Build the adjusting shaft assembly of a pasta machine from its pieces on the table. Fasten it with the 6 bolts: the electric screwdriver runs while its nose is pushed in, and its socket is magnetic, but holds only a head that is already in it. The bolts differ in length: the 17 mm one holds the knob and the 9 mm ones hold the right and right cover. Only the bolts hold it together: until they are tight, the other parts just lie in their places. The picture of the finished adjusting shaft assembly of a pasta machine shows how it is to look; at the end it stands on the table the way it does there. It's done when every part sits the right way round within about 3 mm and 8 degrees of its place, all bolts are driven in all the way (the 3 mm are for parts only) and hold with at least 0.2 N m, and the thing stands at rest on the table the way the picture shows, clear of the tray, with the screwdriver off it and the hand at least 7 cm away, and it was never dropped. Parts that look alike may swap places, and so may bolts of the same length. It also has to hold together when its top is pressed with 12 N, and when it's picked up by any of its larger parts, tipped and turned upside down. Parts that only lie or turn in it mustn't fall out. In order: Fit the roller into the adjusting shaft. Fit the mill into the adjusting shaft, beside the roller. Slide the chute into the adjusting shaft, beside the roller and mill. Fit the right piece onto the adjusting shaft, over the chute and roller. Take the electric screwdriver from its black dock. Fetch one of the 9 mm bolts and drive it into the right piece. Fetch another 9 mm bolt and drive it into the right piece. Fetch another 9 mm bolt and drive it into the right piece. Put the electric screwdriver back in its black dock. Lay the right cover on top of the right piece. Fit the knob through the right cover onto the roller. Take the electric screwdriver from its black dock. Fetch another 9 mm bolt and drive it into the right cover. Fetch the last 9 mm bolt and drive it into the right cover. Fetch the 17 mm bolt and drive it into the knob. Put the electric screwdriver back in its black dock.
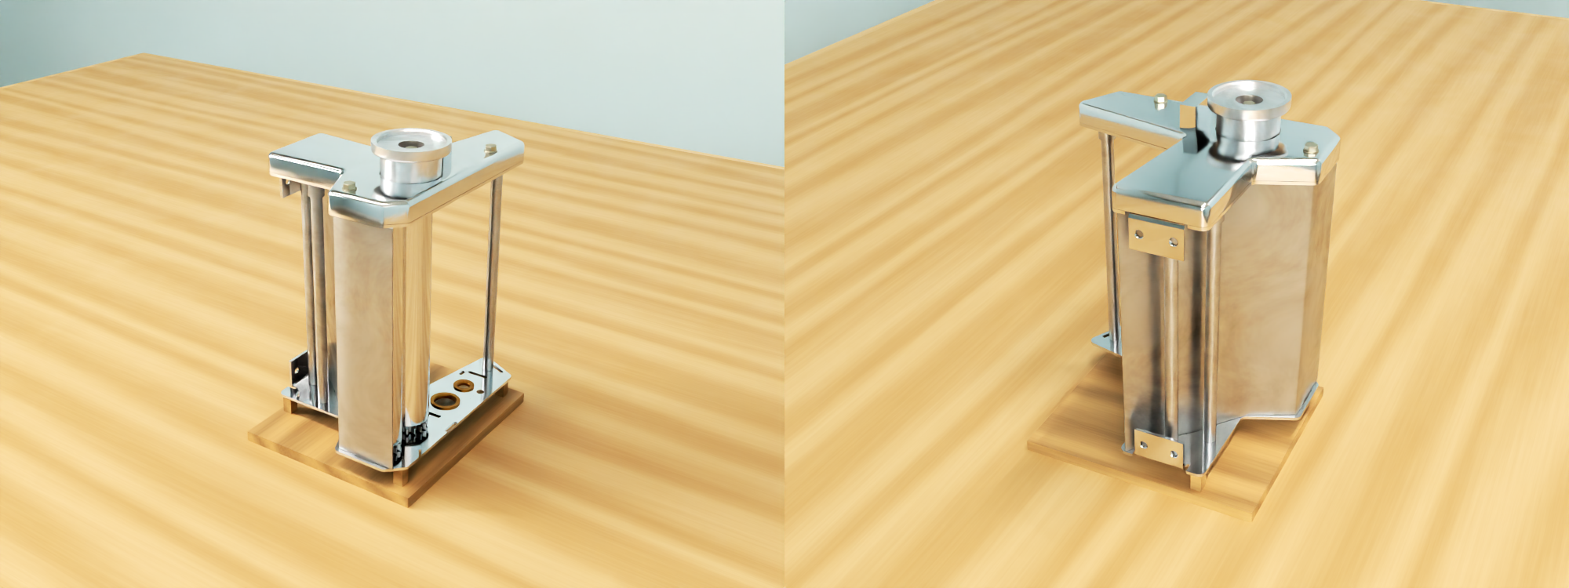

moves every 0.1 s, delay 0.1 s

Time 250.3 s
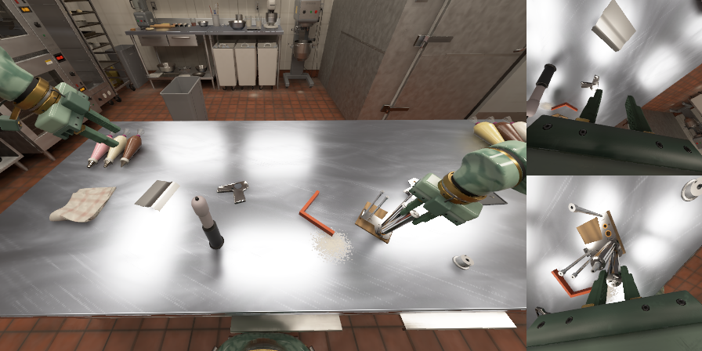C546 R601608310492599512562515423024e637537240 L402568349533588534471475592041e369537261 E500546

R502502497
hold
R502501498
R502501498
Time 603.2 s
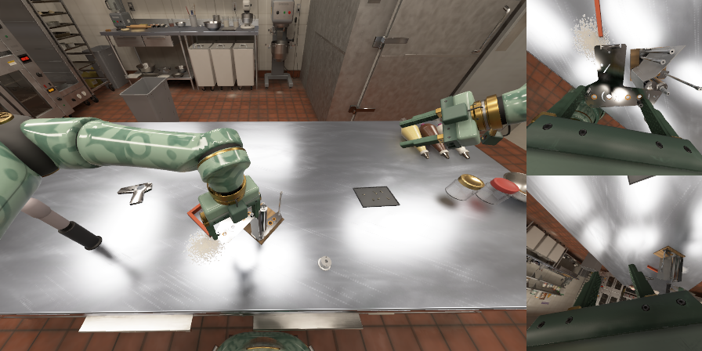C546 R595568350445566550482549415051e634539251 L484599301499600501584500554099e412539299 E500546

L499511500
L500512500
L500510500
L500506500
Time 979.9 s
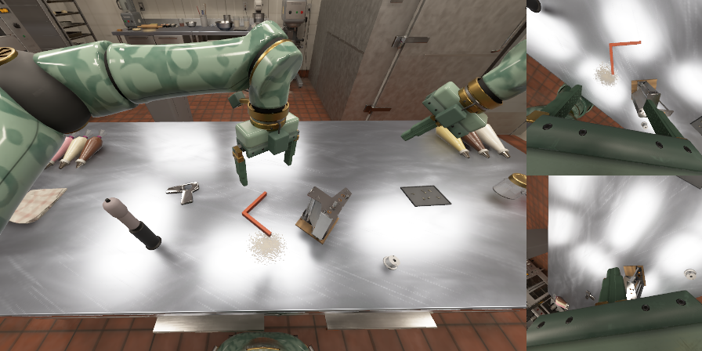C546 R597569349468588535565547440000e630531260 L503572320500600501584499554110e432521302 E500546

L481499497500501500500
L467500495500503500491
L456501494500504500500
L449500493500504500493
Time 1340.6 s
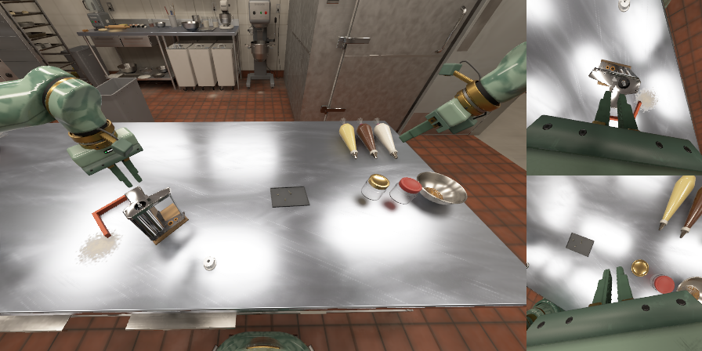C546 R597570349467588534579506561010e630529260 L416583323500600500435500424013e373525266 E500546

L500472501
L500486501
hold
hold
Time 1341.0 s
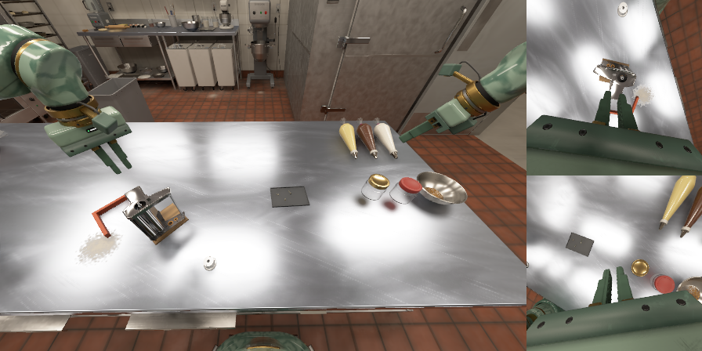C546 R597570349467588534579506561010e630529260 L416573323500600499435500424013e374520265 E500546

hold
L500500499
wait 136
B500502500
B500510500
B500522500
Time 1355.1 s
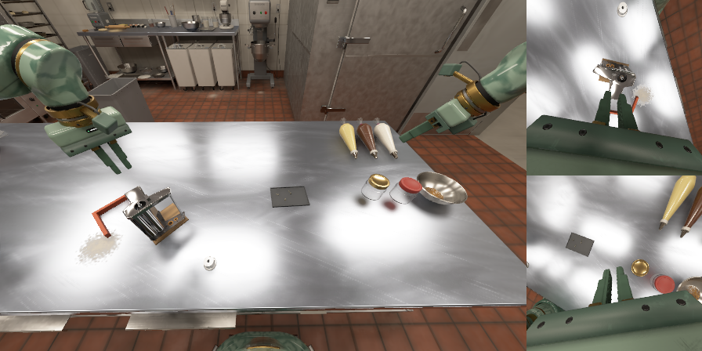C546 R597570349467588534579506561010e630529260 L416573323500600499435499424013e374520265 E500546

B500533500
B499543500
B499550499
B499554499
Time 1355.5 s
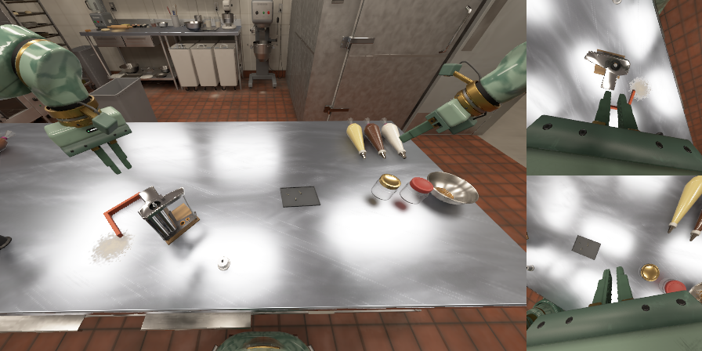C546 R597570349467588534579506561010e627529259 L416573323500600499435499424013e371520265 E500546

B499555499
B500554500
B500549500
B499541500
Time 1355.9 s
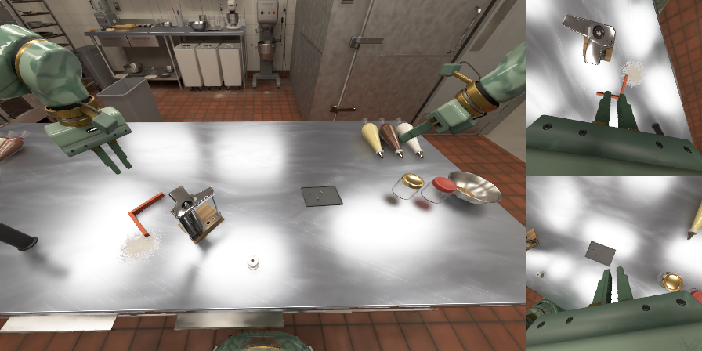C546 R598570349468588534579506561010e630529260 L416574323500600499435499424013e374520265 E500546

B499531499
B500520500
hold
hold
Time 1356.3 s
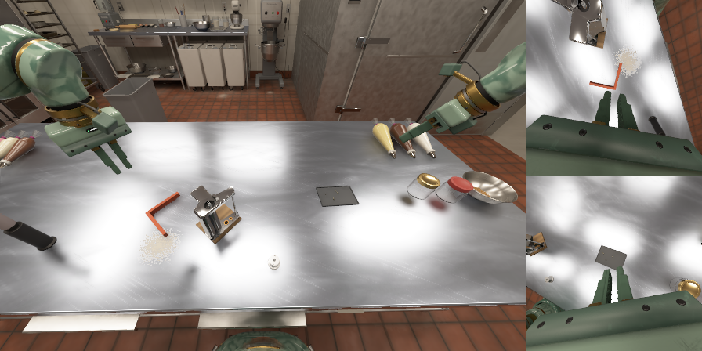C546 R598570349468588534579505561010e630529260 L416574323500600499435500424013e374520265 E500546

hold
hold
hold
hold
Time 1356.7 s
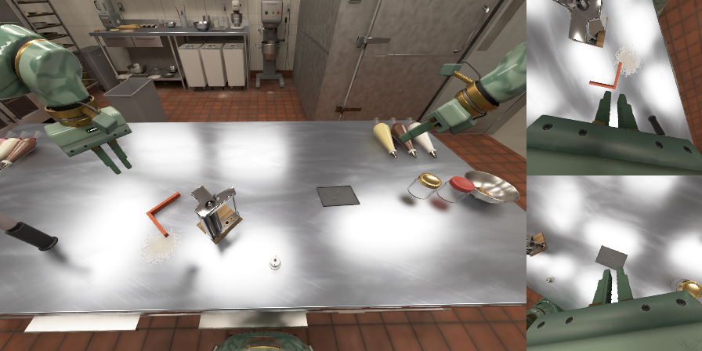C546 R597570349467588534579506561010e629529260 L416573323500600499435499424013e374520265 E500546

hold
hold
hold
hold
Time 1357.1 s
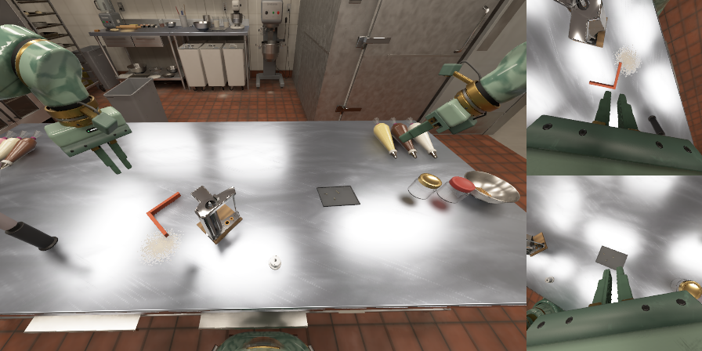C546 R597570349467588534579506561010e630529260 L416573323500600499435499424013e374520265 E500546

hold
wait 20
R497501498500499500504 L499499500
R489506493500498498500 L497499504502499500500
R480512487499496496500 L495499507505498500500
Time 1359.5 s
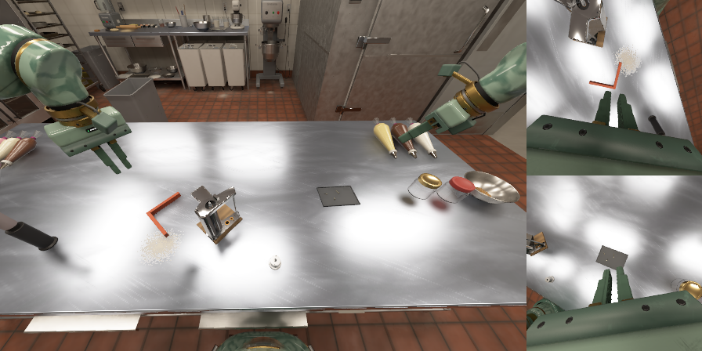C546 R597571349467588534579505561010e630530259 L416573323500600499435499424013e374520265 E500546

R471518481499494494500 L493498507505498500500
R466521477498492494507 L493498508506498500500
R464523475498492494500 L492498511507498500500
R464524476498492494503 L491498513508497500500
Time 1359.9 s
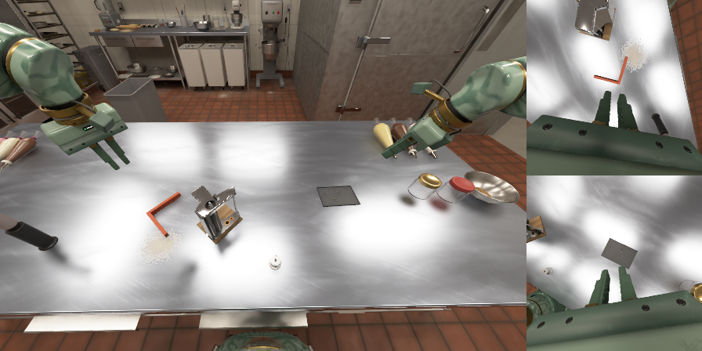C546 R584578341472591529573500568017e630531259 L413573327500600508438506422013e373521264 E500546

R463523475498492494500 L490497513509496500500
R463522474498491494503 L490498513509497499500
R462522475497491494500 L490498513509497499500
R462522476497491494503e488498520 L489498513509497499500
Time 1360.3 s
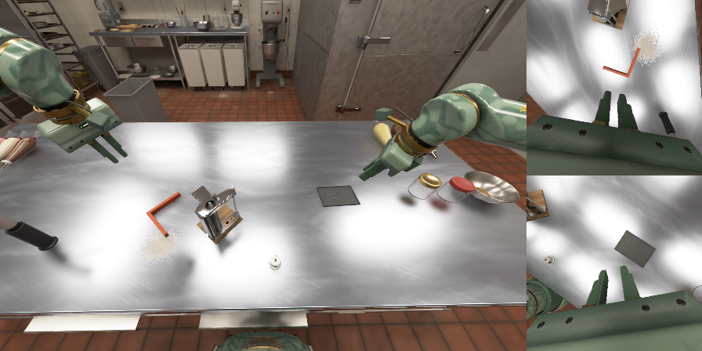C546 R570587332477594525565496576023e629532262 L410572332500598518441515421013e371523262 E500546

R462521476497491494500 L489498513509497500500
R463520475497491494500 L489497513509497500500
R464521475497492495500 L489497514509497499500
R464522476497492495506 L490498514508497499500
